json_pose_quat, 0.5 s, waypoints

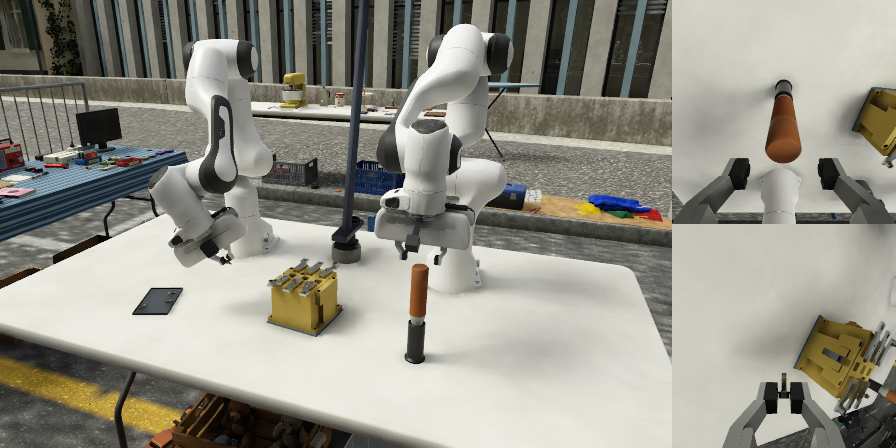R 415 -197 143, -32 41 -86, -35 79 50, 11. L 474 344 259, 0 0 -100, 0 -100 0, 60. Camera 1435 523 689, -87 -34 -35, -36 93 0
{"right": {"position": [0.415, -0.197, 0.143], "rotation": [0.114, 0.216, -0.939, -0.243], "gripper": 0.011}, "left": {"position": [0.474, 0.344, 0.259], "rotation": [0.000, -1.000, 0.000, -0.001], "gripper": 0.060}}

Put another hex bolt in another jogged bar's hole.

{"right": {"position": [0.387, -0.103, 0.162], "rotation": [-0.023, 0.463, -0.858, -0.221], "gripper": 0.000}, "left": {"position": [0.474, 0.343, 0.259]}}
